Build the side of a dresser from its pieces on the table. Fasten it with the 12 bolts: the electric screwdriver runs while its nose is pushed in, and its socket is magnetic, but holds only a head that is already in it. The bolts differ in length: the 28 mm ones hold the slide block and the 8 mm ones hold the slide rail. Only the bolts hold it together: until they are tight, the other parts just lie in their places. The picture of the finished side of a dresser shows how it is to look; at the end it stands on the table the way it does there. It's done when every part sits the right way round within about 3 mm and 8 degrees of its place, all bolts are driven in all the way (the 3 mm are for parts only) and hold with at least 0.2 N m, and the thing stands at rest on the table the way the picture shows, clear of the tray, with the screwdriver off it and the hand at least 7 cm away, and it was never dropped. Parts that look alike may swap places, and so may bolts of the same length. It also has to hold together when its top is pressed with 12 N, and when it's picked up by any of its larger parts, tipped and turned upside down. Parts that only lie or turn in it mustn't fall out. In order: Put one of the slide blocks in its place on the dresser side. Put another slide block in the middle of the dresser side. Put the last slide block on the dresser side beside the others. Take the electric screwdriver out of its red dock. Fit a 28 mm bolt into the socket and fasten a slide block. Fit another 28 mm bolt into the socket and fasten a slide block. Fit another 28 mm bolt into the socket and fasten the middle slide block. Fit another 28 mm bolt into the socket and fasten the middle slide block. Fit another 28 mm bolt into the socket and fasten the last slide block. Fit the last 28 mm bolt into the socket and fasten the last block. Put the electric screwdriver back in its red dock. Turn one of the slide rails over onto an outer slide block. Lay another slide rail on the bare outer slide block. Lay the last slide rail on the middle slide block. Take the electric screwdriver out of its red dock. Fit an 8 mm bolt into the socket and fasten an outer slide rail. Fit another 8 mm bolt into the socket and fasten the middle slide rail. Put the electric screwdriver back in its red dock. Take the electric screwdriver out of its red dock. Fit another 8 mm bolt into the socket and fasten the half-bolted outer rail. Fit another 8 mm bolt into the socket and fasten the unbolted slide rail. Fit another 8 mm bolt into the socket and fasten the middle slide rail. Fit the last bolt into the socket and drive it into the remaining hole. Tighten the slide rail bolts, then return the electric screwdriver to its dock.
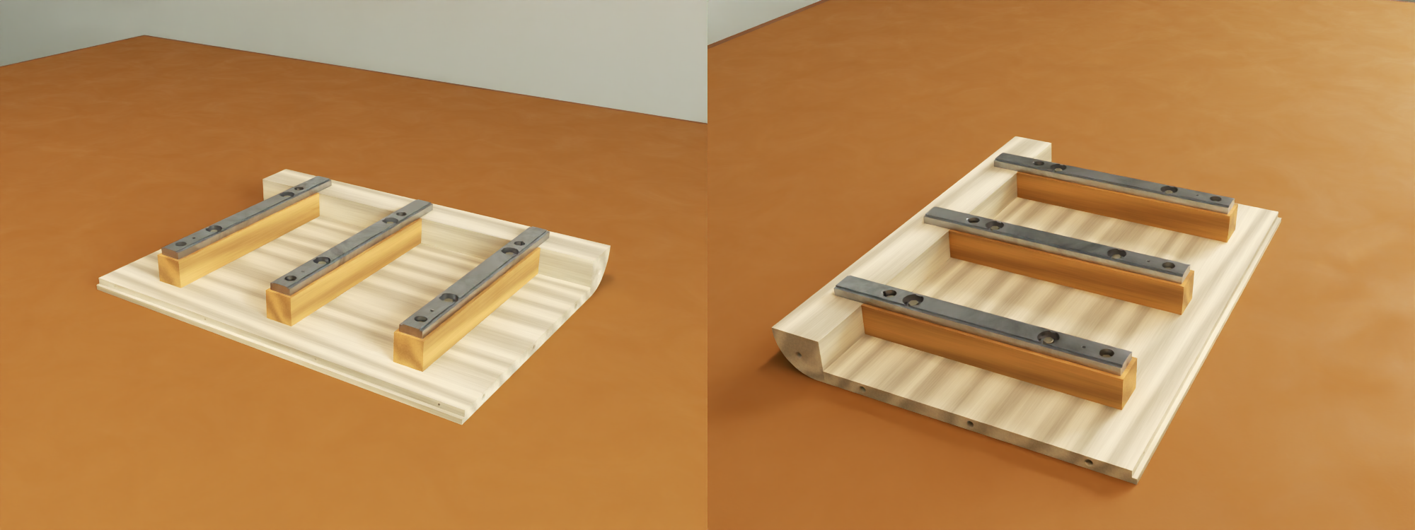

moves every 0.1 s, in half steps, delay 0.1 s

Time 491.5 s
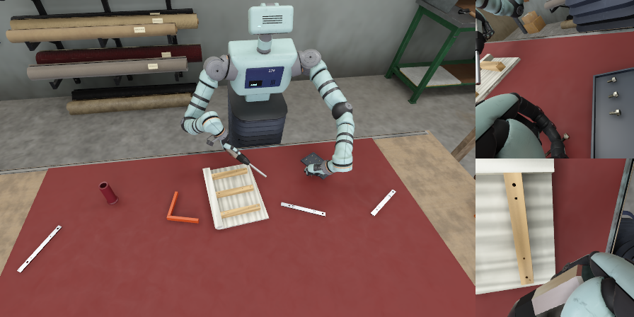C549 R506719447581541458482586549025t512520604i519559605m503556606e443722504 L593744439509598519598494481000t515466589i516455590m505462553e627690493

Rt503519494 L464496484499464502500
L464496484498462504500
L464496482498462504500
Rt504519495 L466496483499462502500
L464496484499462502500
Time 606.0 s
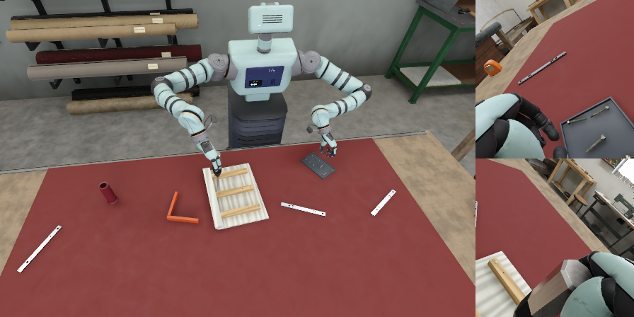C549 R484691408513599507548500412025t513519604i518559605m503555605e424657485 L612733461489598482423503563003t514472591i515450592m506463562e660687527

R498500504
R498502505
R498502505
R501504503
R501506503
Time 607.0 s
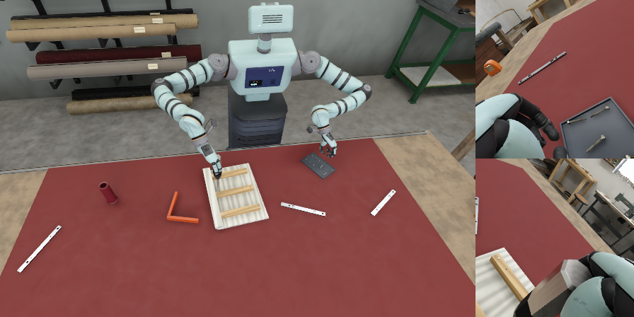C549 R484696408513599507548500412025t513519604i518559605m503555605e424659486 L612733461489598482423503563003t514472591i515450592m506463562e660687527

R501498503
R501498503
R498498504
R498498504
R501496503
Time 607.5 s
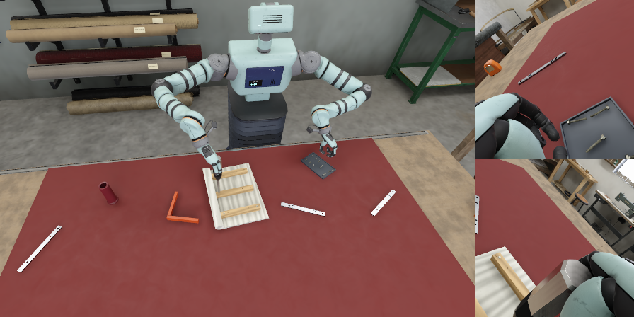C549 R484697408513599507548500412025t513519604i518559605m503555605e424660486 L612733461489598482423503563003t514472591i515450592m506463562e660687527

hold
R501496503
hold
R501494503
hold
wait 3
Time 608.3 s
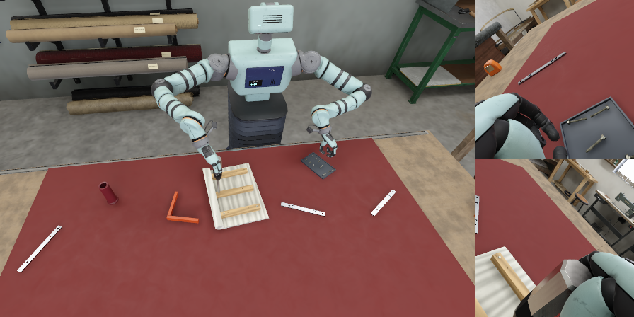C549 R484697408513599507548500412025t513519604i518559605m503555605e424660485 L612733461489598482423503563003t514472591i515450592m506463562e660687527

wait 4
Ri500483495
Rt503519495i500484495m500499500
R501494503499500502500t503518495
R501494503498500504500t503517495
R503494503498500505500
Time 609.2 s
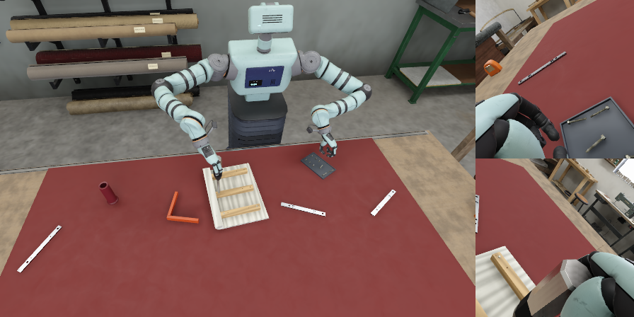C549 R484697408512599507548500412025t513519604i519559605m503555606e424660485 L612733461489598482423503563003t514472591i515450592m506463562e660687527

R503494503497500507500t503517496
R503494503497500507500
R501494503495500506500t503516496
R501496503495500506500i498485496
R501496503498500505500
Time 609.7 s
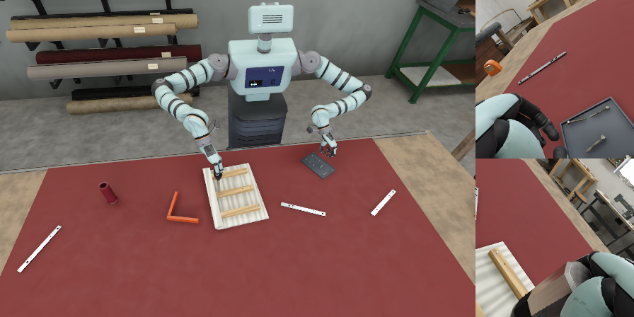C549 R484697408505600503548500412026t513519604i519559605m503555606e424659485 L612733461489598482423503563003t514472591i515450592m506463562e660687527

R501496503498498504500
hold
hold
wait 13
R500498504
R500504504
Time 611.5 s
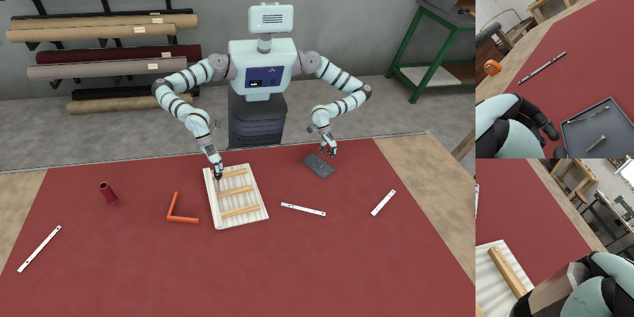C549 R484697408503600502548500412026t513519604i518559605m503555606e425659485 L612733461489598482423503563003t514472591i515450592m506463562e660687527

R499510502
R499514502
R499514502t502516496
R499514502
R497518501
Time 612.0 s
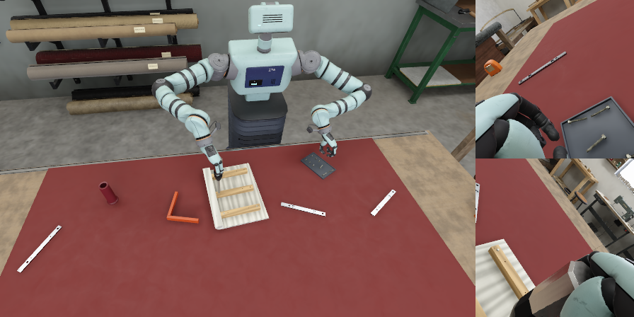C549 R485699408504600502548500412025t513519604i518559605m503555606e424660485 L612733461489598482423503563003t514472591i515450592m506463562e660687527

R497520501i499485496
R498520499t501516496i499487497m500496498
R496522498
R496522500
hold
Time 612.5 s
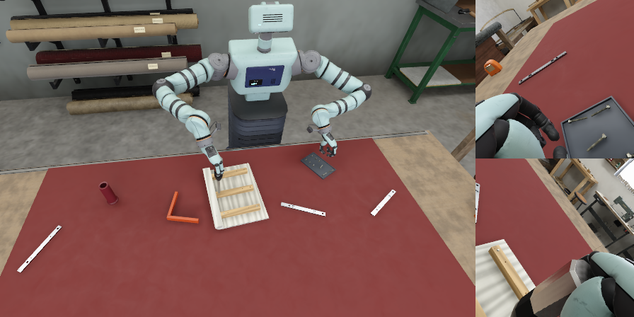C549 R485699408504600501548499412025t513519604i518559605m503554605e425660485 L612733461489598482423503563003t514472591i515450592m506463562e660687527

R497522501
hold
R495522502
R495524502
hold
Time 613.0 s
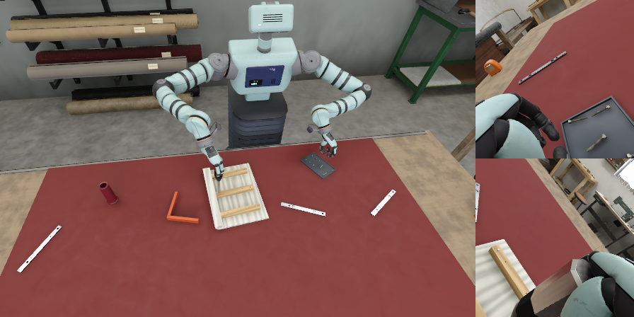C549 R485700408504600501548499412025t512519604i518559605m503554605e425660485 L612733461489598482423503563003t514472591i515450592m506463562e660687527

hold
R496524500
hold
hold
hold
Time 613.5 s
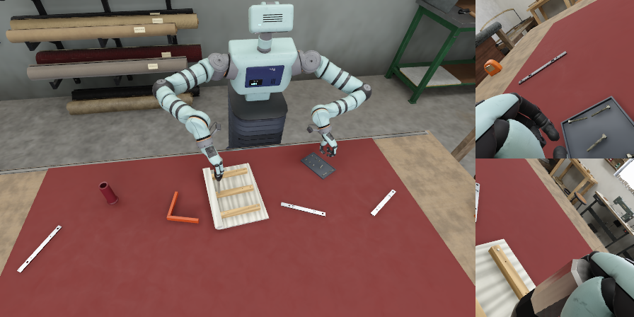C549 R485700408504600501548499412025t512519604i518559605m503554605e425661485 L612733461489598482423503563003t514472591i515450592m506463562e660687527

R497524503
hold
R496524500
hold
R495526502
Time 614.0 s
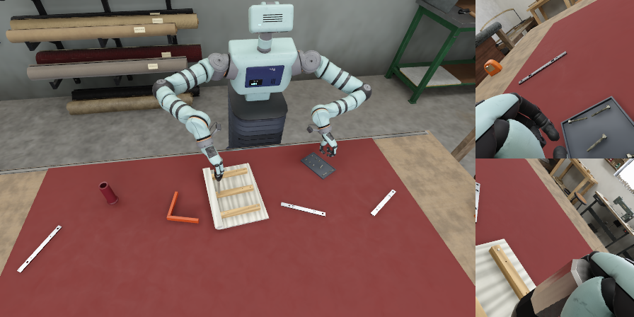C549 R485700408504600501548499412025t512519604i518559605m503554605e425661485 L612733461489598482423503563003t514472591i515450592m506463562e660687527

hold
hold
R496524500
hold
hold
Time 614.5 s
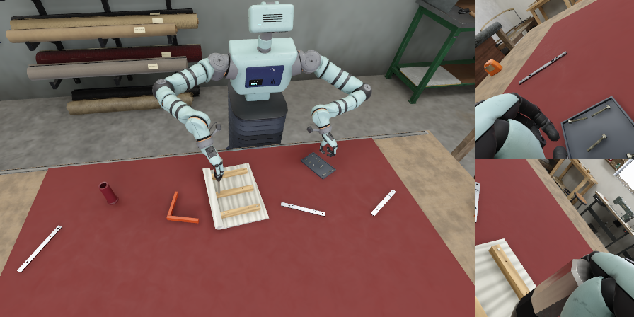C549 R485700408504600501548499412025t512519604i518559605m503554605e425661485 L612733461489598482423503563003t514472591i515450592m506463562e660687527

R497526503
hold
hold
R496524500
hold
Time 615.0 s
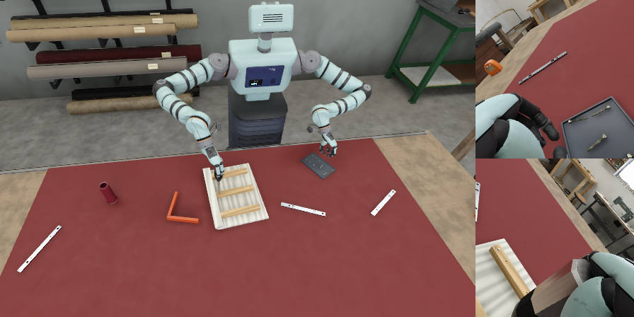C549 R485701408504600501548499412025t512519604i518559605m503554605e425661485 L612733461489598482423503563003t514472591i515450592m506463562e660687527

hold
R495524502
hold
hold
hold
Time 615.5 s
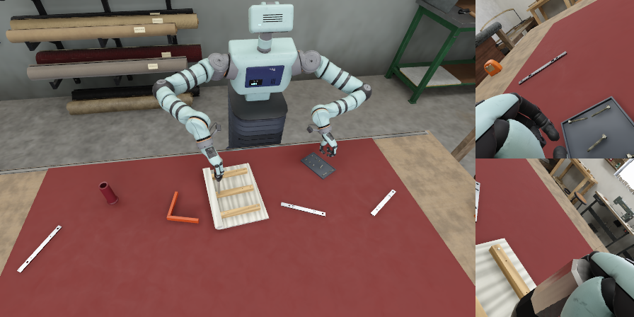C549 R485701408504600501548499412025t512519604i518559605m503554605e425661485 L612733461489598482423503563003t514472591i515450592m506463562e660687527

hold
Re506552496
hold
R495524502
hold
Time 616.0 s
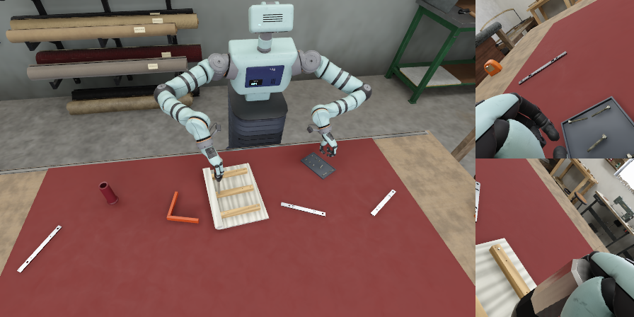C549 R485701408504600501548499412025t512519604i518559605m503554605e425666484 L612733461489598482423503563003t514472591i515450592m506463562e660687527

R497526501
hold
hold
R495526502503502503500
hold
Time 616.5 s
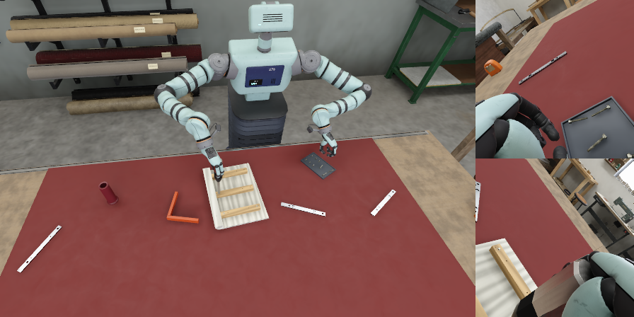C549 R485701408504600501549499413025t510520604i519559606m503555605e425667484 L612733461489598482423503563003t514472591i515450592m506463562e660687527

R497526501
hold
hold
hold
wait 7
Re502520501
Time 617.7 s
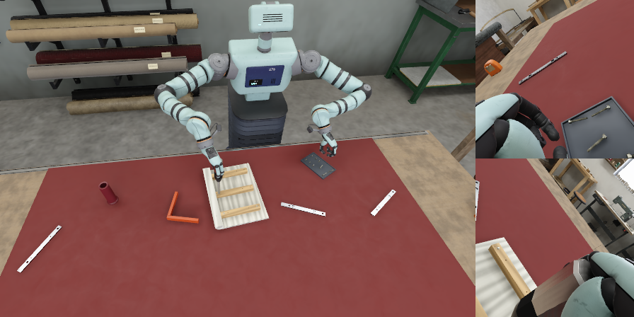C549 R485701408503600501548499412025t510520604i519559606m503555605e425667484 L612733461489598482423503563003t514472591i515450592m506463562e660687527

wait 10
Rt503515497
R495528502t502507499i499494499m500498499
Rt500499500i500501500m500501500
hold
Rt500499500i500501500m500502500
Rt500498500i500502500m500502500
Rt500497500i500503500m500503500
Ri500503500
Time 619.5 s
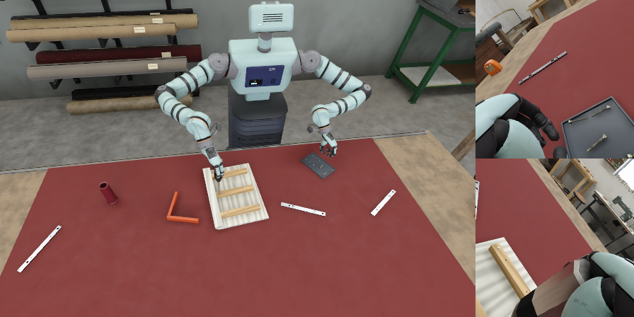C549 R485701408503600501548499412030t510517604i519562606m503557605e425668484 L612733461489598482423503563003t514472591i515450592m506463562e660687527

Rt500498500
Rt501498500m500501500
hold
R498528504505500498500
R500528504510500492500
R500528504510500492500
Rt502500500i499498499m501500500
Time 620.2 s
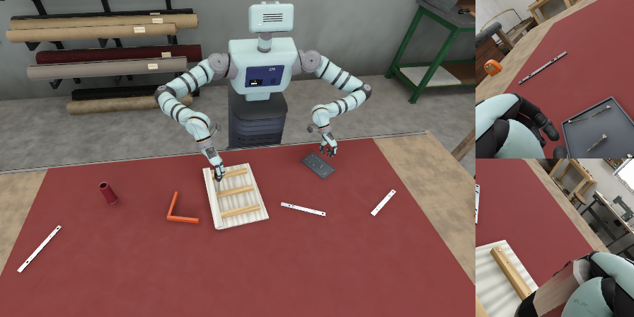C549 R486701409507600503548499412036t511514604i519565606m503560605e425668485 L612733461489598482423503563003t514472591i515450592m506463562e660687527

Ri499494500m501496501
hold
R496524500t501500501i500495500m500499500
R495520502i500498499m500498499
R494512504t501510499i500493498m500495498
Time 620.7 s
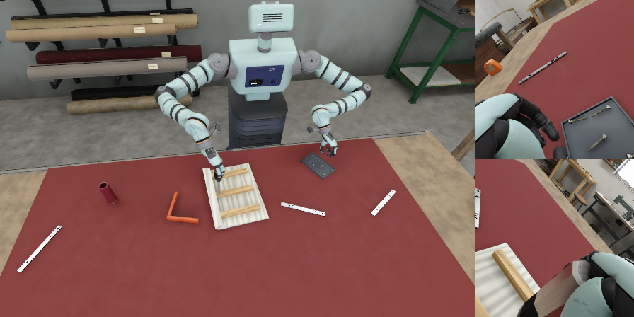C549 R486701409509600504548499412033t513514604i518560606m504558606e425668485 L612733461489598482423503563003t514472591i515450592m506463562e660687527

R494504508501500498500t501520496i499487497m500492498
R491500516494500495500t502524493i499483495m500490496
R486498527488500492500t502521494m500490496
R478502534481500489500t502522494i499482494m501488496
R474506539475500487500
